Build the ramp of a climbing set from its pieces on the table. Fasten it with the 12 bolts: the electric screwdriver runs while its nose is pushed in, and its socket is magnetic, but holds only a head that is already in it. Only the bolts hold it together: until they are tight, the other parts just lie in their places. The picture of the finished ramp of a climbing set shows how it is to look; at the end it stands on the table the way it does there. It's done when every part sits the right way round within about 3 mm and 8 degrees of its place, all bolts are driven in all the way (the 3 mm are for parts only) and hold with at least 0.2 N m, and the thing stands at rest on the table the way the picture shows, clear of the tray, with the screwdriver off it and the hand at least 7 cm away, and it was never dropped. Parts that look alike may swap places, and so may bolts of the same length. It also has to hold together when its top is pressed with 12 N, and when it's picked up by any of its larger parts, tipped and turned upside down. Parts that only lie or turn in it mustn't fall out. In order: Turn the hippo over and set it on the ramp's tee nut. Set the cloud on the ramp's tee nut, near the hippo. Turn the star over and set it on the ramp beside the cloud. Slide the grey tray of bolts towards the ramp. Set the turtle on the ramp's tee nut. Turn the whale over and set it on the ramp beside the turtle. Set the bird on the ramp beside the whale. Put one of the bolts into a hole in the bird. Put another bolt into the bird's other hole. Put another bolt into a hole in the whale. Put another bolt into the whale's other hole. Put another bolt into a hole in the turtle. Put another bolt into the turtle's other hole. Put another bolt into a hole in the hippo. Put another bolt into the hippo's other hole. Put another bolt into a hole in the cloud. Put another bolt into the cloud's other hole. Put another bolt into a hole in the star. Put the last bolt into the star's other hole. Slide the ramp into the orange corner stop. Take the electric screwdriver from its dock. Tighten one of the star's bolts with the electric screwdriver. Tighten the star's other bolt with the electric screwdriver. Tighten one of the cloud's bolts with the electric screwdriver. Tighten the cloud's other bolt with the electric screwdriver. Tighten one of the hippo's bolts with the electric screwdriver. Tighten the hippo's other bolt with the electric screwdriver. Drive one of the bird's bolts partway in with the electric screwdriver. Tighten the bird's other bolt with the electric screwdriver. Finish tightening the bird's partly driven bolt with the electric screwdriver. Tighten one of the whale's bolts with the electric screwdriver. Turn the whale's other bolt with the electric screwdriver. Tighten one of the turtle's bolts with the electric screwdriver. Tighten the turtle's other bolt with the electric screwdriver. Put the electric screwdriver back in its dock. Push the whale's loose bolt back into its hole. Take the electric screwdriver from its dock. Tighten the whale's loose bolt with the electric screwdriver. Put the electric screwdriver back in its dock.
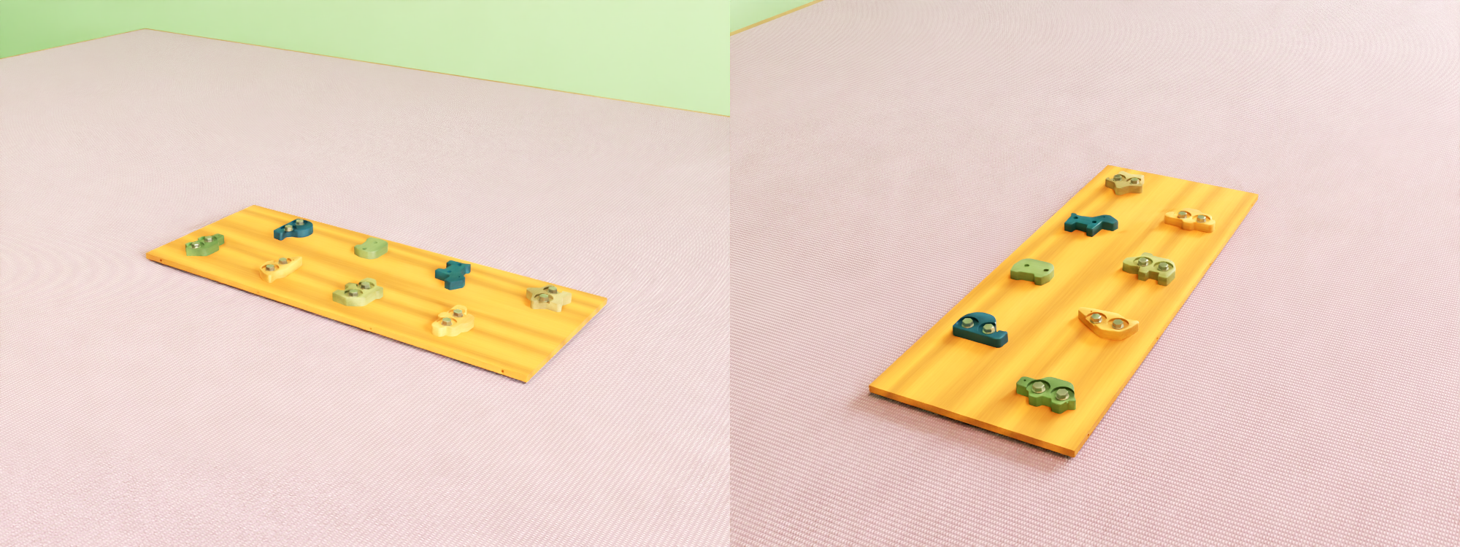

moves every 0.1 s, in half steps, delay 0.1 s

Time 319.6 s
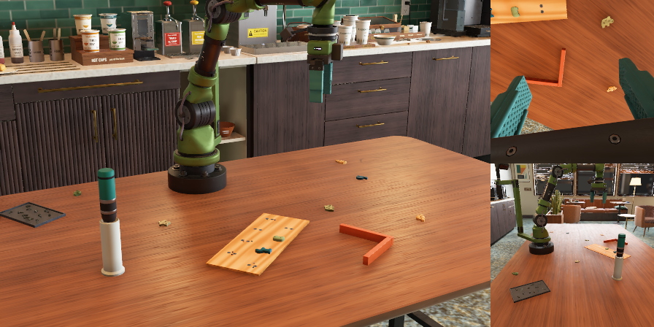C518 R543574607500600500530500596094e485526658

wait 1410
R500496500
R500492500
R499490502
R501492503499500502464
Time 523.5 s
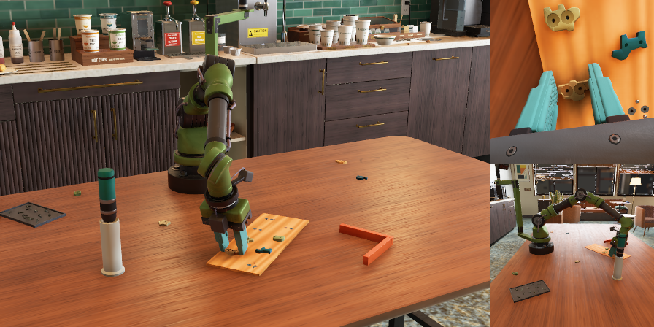C518 R493650562515594532591499459044e483560613

hold
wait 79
R500498500
R500494500
R497490501499502502500
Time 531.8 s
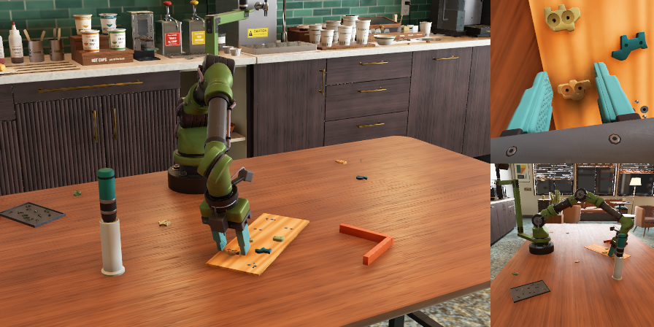C518 R493649562515594532591499459046e483560613

R495484506
R488478514498506504507
R477474524496512509500
R463474538492520512500
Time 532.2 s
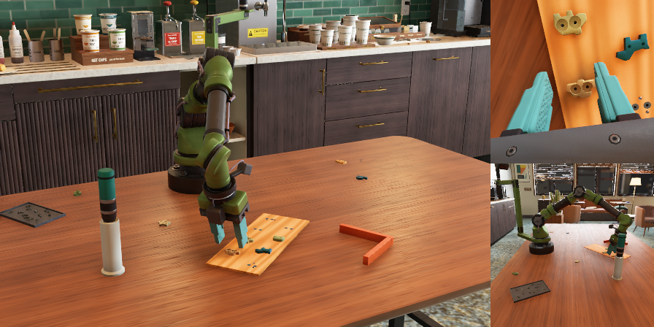C518 R491645564514594530590501456046e483556616

R450478551489528513500
R436486562488534516500
R428492569488538516500
R425496570488542516500
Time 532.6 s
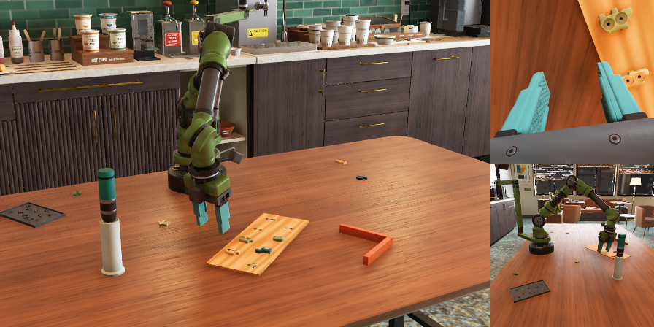C518 R479641576509598519577505437053e483542628

R427500571488544514500
R430504568489544513500
R432508565488544510500
R438512561489542508500
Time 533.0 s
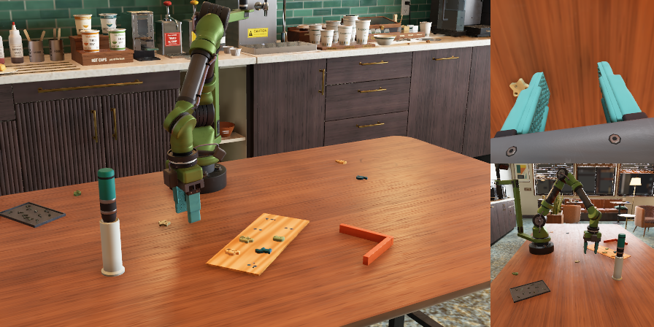C518 R461642593503600506547504412053e478530643

R449516553493534505500
R461520543496526504500
R471520530496518503500
R484516519497510501500
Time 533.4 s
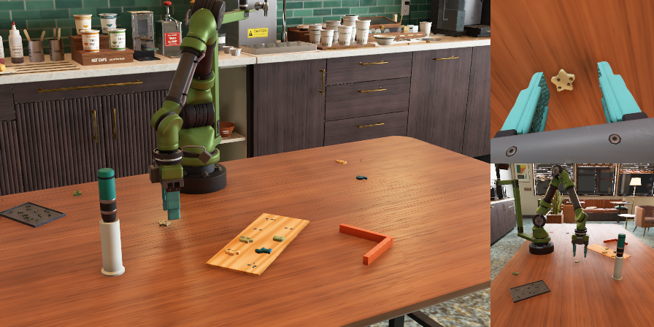C518 R452646603501600501528500404053e476528647

R494510508
R496506503
R498504499
hold
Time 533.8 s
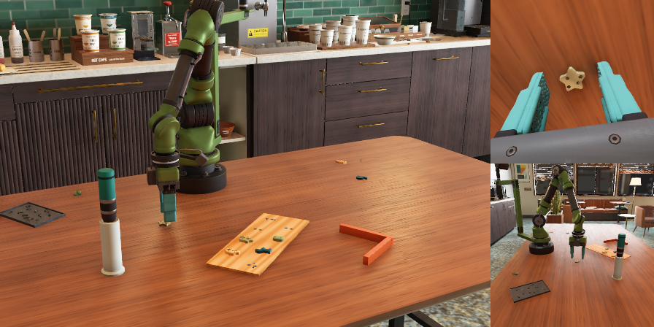C518 R451648604501600500526500403053e475529646

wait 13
R500500500500500500496
R500504500
R501510503
R501514503
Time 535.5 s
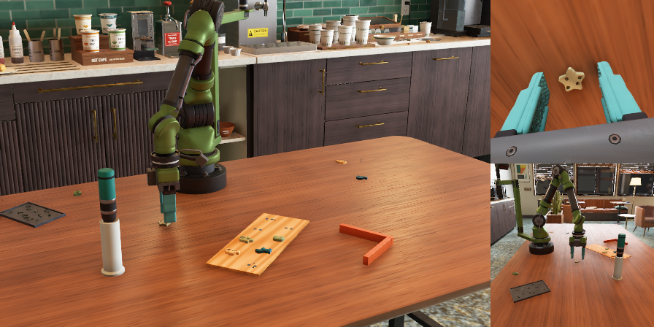C518 R451648604501600500526500404053e475529645

R499514502499500502496
R499512502499502502496
R500510500500502500496
R500510500500500500496
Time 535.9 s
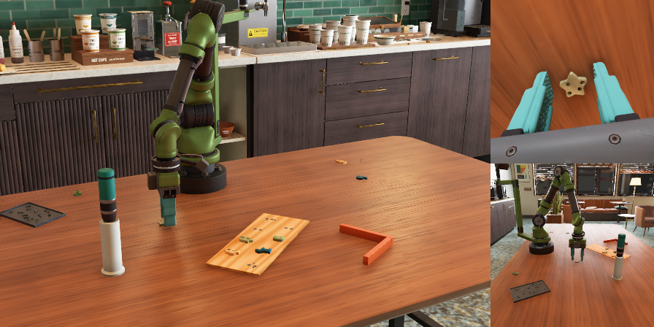C518 R451651605500600500526500403043e476530643

R500510500
hold
R500502500500500500496
hold
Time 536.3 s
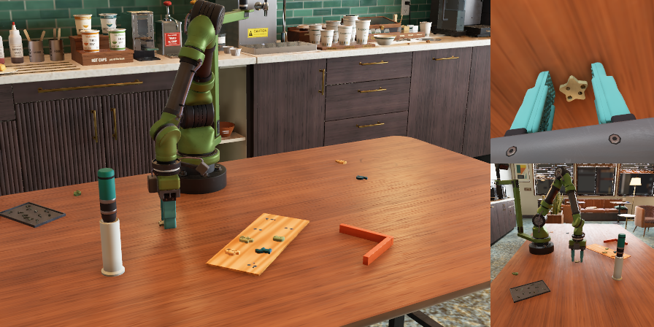C518 R451653605500600500526500403041e476531642

R500502500500500500496
hold
R500502500500500500496
hold
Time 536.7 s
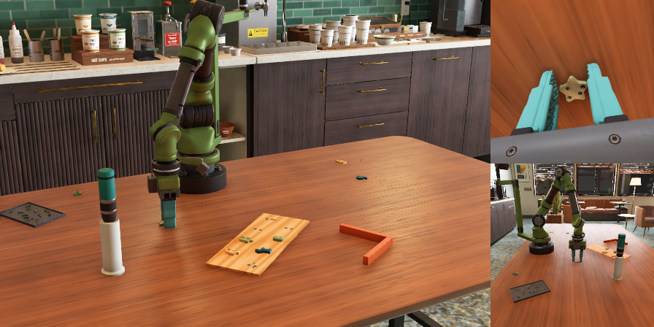C518 R451653605500600500526500403033e476531642

R500502500500500500496
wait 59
R500500500
R500496500
R503488499
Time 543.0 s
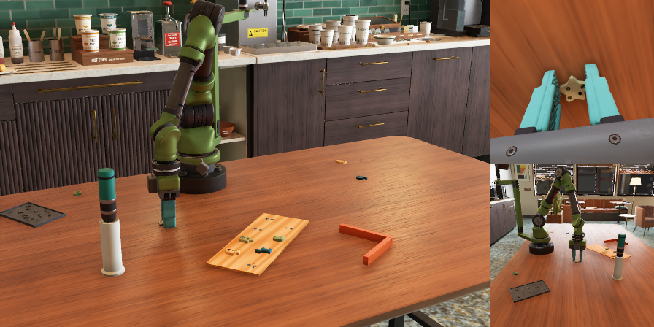C518 R451653605500600500526500403029e476531642

R508482497501500498500
R516478490502498496500
R529472481505496494500
R547472472507496490500
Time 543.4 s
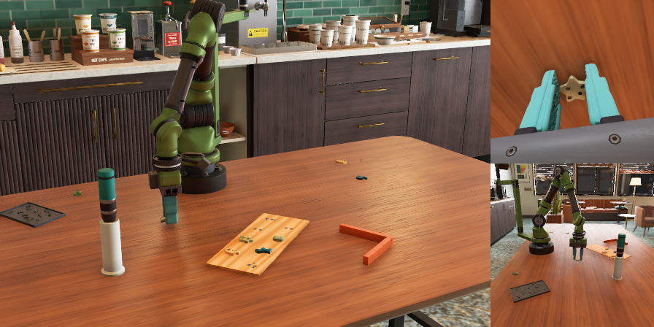C518 R454648603502600501527501404029e477529645

R565476463508496488500
R580482461510492485500
R589488464512490479500
R597490472512490477500
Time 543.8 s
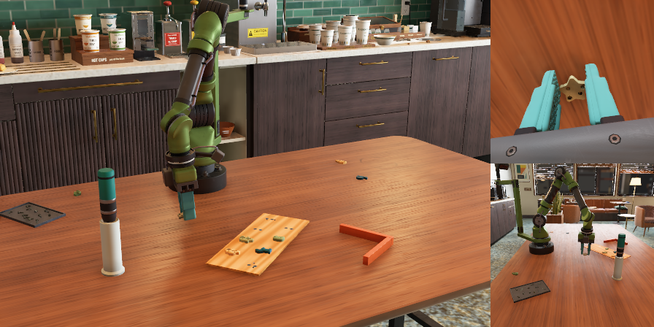C518 R469643595512599509532505405029e480532642

R600492483512490475500
R602492493514488471500
R603492495516486468500
R603492495517486466500
